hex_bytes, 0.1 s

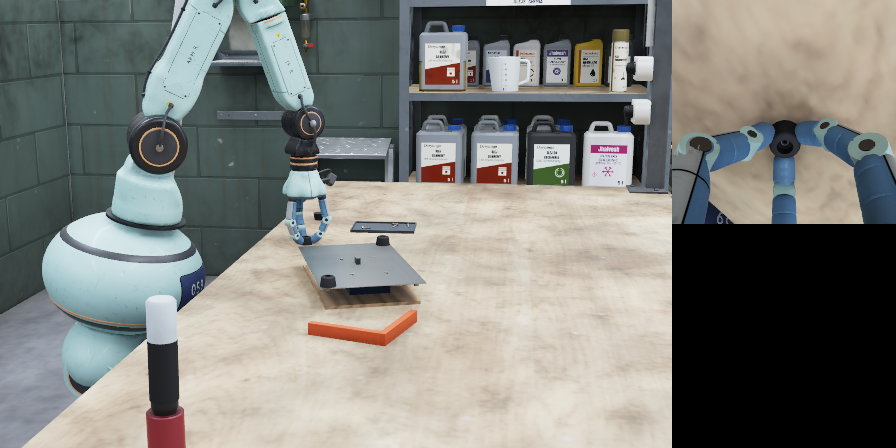R -72 466 2027, 0 100 0, 34 -1 -94, 19, tips 0 -17 146, 16 9 146, -15 9 146. Base. Camera 1244, 0 21 98, 100 1 0

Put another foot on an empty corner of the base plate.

7FF8237B8800800800F7D800800800800800800800800800800800800
